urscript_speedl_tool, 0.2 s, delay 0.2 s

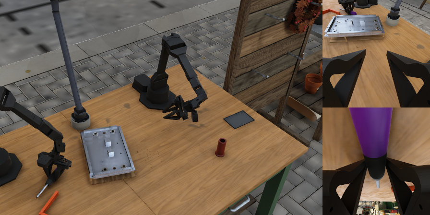R -392 1420 1219, -14 93 -34, 93 0 -36, 31. L 107 1280 1536, -85 51 -10, -12 0 99, 40. Camera 2194, 4 63 78, 100 -7 0

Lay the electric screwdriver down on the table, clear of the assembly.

speedl(in_tool([-0.002, 0.001, 0.002, 0.00, -0.01, -0.01]), a=5) # right
rq_move(55) # right
speedl(in_tool([0.000, 0.000, 0.000, 0.00, 0.00, 0.00]), a=5) # left
rq_move(102) # left
